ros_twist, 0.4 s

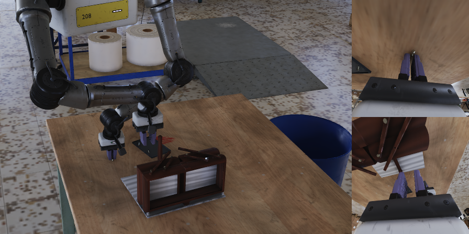R 406 -16 229, 0 0 -100, -26 -97 0, 20. L 116 -2 15, -17 5 -98, -29 -96 0, 8. Base. Camera 1778 -906 1174, -71 52 -46, 58 81 2

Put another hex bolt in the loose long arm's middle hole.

right_twist: {linear: {x: 0.000, y: 0.000, z: 0.000}, angular: {x: 0.00, y: 0.00, z: 0.00}}
right_gripper: {position: 0.020}
left_twist: {linear: {x: 0.000, y: 0.000, z: 0.000}, angular: {x: 0.00, y: 0.00, z: 0.00}}
left_gripper: {position: 0.005}
cmd_vel: {linear: {x: 0.000, y: 0.000}, angular: {z: 0.000}}
